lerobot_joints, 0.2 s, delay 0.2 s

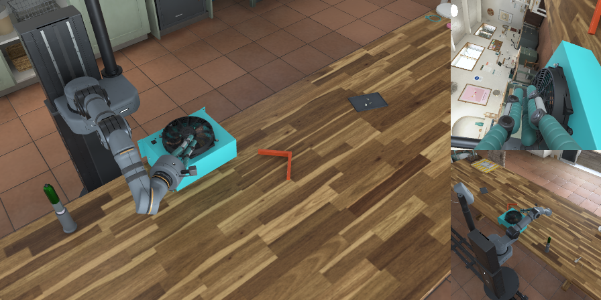R joints 6 0 68 58 -6 156 8, 545 182 215, -53 84 -11, 76 42 -50, 9. Torso joints 662. Base. Camera 1437 -282 1205, -57 39 -72, 60 80 -4
{"j1.pos": 5.6, "j2.pos": 0.4, "j3.pos": 67.9, "j4.pos": 57.9, "j5.pos": -6.4, "j6.pos": 155.7, "j7.pos": 8.3, "grip.pos": 7, "t1.pos": 661.9, "forward.pos": 0.0, "left.pos": 0.0, "turn_left.pos": 0.0}

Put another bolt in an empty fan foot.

{"j1.pos": 5.4, "j2.pos": 0.5, "j3.pos": 67.9, "j4.pos": 58.0, "j5.pos": -6.3, "j6.pos": 155.6, "j7.pos": 8.4, "grip.pos": 5, "t1.pos": 661.9, "forward.pos": 0.0, "left.pos": -43.1, "turn_left.pos": 0.0}
